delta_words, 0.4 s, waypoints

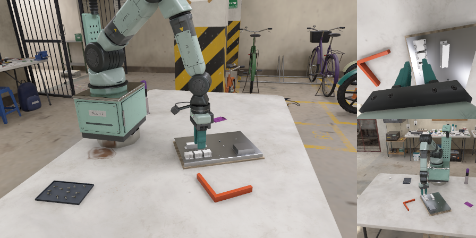R 68 425 814, 0 100 0, -21 0 98, 31. Camera 1271, -1 37 93, 100 2 0

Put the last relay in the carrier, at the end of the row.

R left 77 up 17 near 55 ccw 4 tipleft 1 open 3
